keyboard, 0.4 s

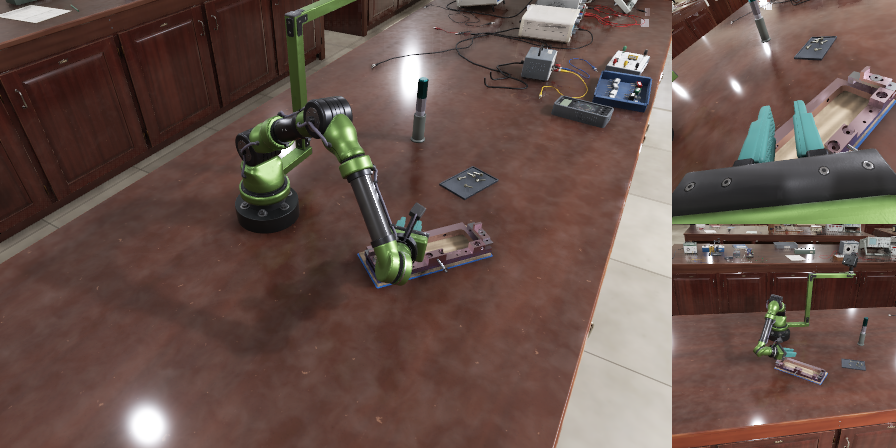R 150 693 835, 27 31 91, 95 8 -31, 25. Camera 1572, -1 63 77, 100 2 0

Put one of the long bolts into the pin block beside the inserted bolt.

> d67 r4 w55 k6 e8 j3
